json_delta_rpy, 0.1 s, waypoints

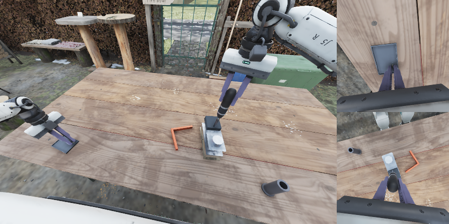R 512 -160 295, -1 0 -100, 42 91 0, 33. L 368 588 18, -6 -27 -96, 98 -18 -1, 8. Base. Head 9 47. Camera 148 12 584, 67 11 -73, 16 -99 0

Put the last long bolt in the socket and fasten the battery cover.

{"right": {"position": {"x": 0.7, "y": -0.3, "z": -2.2}, "rotation": {"roll": 0.3, "pitch": 0.0, "yaw": -0.1}, "grip": 0.00}, "left": {"position": {"x": 0.3, "y": 0.0, "z": -0.3}, "grip": 0.04}, "head": {"pan": -0.7, "tilt": -0.1}}
